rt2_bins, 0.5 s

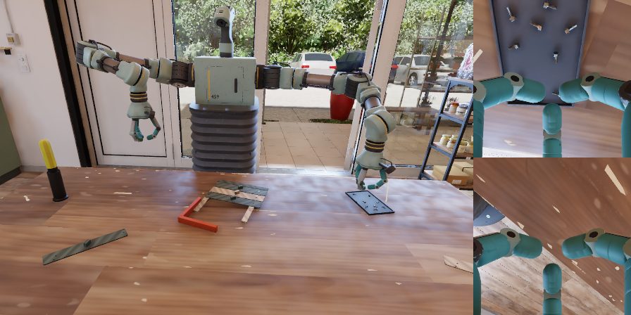R 367 -288 174, 0 0 -100, 28 -96 0, 21, tips 0 -19 133, 16 9 132, -16 10 133. L 462 537 52, 0 0 -100, 70 -71 0, 15, tips 0 16 132, 14 -8 133, -13 -8 132. Base. Camera 1322 106 511, -92 -3 -38, -4 100 2

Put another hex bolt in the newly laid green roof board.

0 128 128 128 128 128 128 215 128 128 128 128 128 128 128 128 128 127 125 106 128 128 128 228 128 128 128 128 128 128 128 128 128 128 128 128
